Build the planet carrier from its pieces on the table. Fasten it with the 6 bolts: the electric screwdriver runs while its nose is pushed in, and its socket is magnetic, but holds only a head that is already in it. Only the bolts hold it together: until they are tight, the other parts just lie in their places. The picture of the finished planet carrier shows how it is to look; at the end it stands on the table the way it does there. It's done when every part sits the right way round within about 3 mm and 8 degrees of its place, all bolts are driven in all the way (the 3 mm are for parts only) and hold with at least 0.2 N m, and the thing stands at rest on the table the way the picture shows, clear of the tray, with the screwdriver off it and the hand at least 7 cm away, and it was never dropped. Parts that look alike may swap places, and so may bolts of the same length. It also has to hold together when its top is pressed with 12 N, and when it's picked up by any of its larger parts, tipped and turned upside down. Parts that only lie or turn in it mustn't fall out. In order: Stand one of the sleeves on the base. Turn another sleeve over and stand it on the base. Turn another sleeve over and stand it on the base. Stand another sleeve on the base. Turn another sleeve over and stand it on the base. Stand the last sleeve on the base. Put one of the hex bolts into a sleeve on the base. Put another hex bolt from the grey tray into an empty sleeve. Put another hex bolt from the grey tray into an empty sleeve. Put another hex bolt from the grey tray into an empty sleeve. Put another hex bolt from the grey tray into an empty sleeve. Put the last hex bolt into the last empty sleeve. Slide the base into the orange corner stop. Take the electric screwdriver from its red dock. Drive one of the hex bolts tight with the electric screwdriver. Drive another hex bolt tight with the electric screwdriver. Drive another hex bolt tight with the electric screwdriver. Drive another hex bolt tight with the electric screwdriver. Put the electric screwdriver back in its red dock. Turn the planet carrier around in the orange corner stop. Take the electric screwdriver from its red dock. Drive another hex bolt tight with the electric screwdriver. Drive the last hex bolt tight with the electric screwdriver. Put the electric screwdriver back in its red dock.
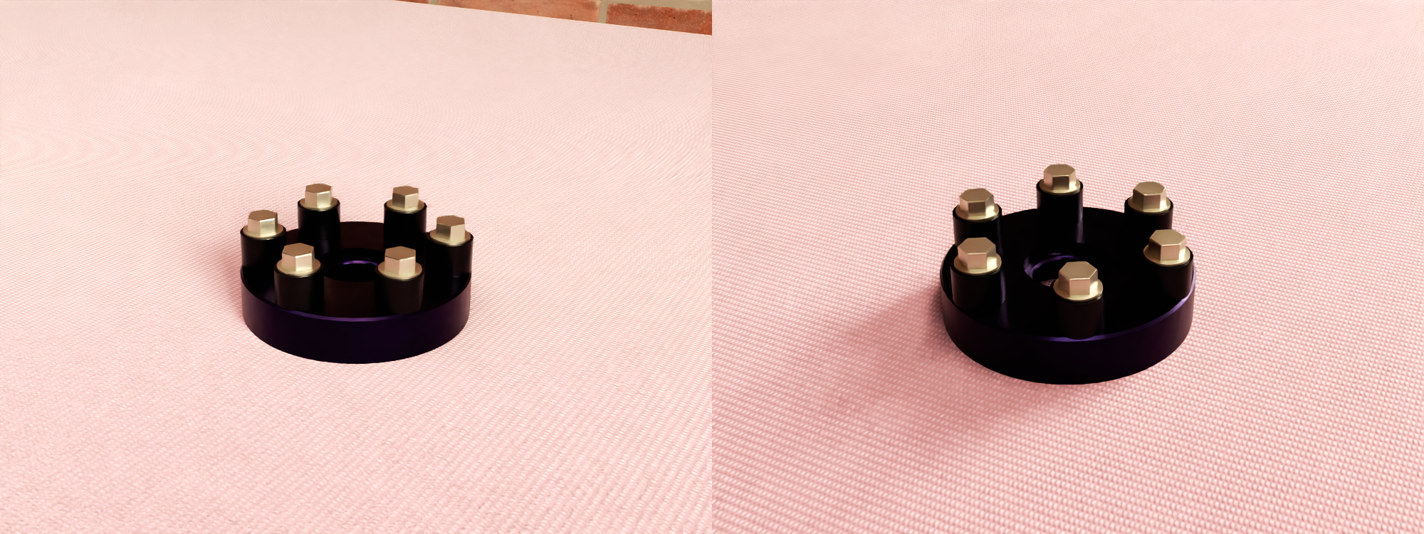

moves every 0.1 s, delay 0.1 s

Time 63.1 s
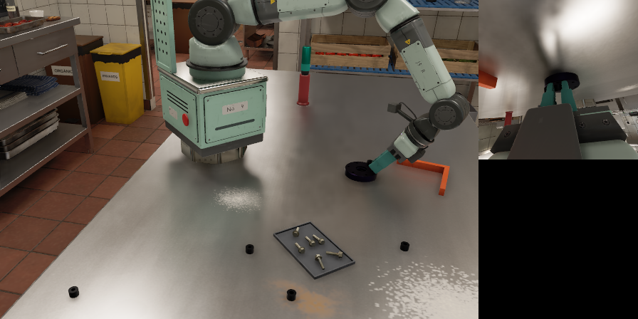C528 R586635494449579533445500417015e571530507

R500502500
R500500500
hold
hold
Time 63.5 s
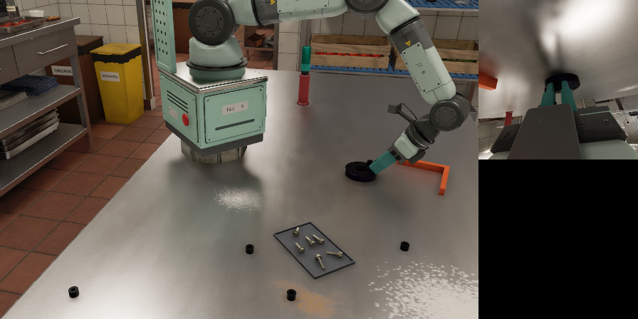C528 R586636494449579534445500417015e571530507

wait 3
R500500500500500500514
R500500500500500500509
hold
hold
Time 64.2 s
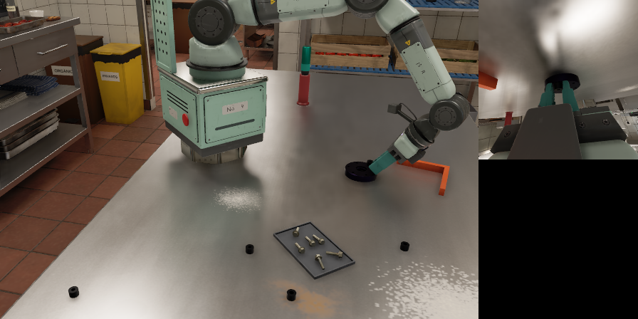C528 R586636494449579533445500417029e571530507

hold
hold
hold
hold
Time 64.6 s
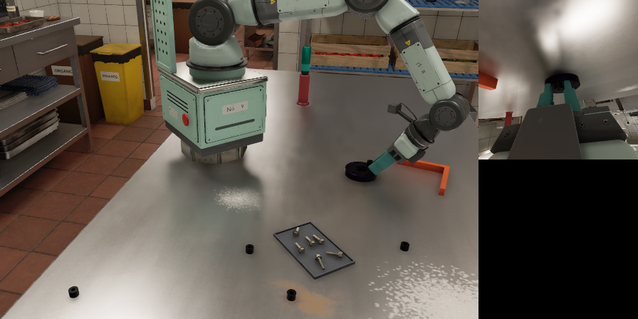C528 R586636494449579533445500417024e571530507

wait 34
R500496500
R500489500
R500480500
R499473499
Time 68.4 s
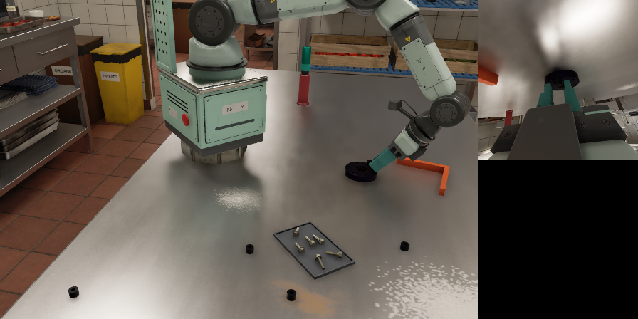C528 R586631494449579533445500417024e570526508

R499476494499499498500
R500486487498498496506
R499495476496497493500
R497499465494495490500
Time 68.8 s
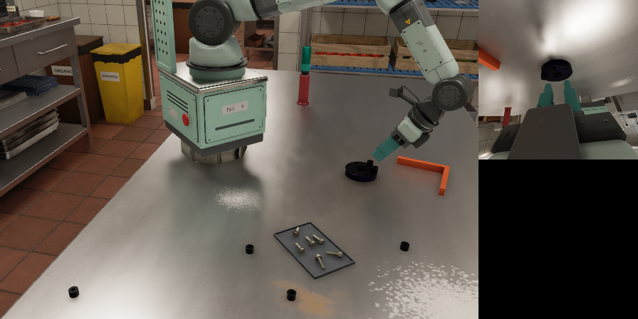C528 R586624488453583530447500415030e568519507

R497499456492494487500
R497500452491493485500
R497500450491492484500
R497500450492492484500
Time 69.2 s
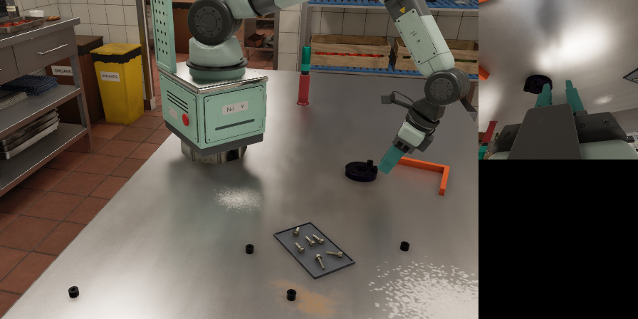C528 R585624469469594515456500410030e563511501

R497500451493493484500
R497500449492493483500
R497500451493493483500
R497500451494493483500
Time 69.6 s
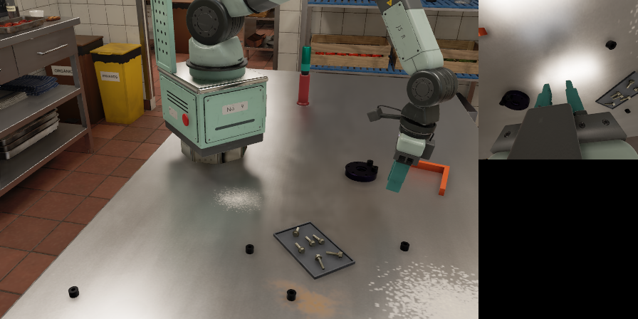C528 R584624451489599504464500407030e558507493

R497500450494493483500
R497500451494493483500
R497503456495493484500
R497507461496494486500
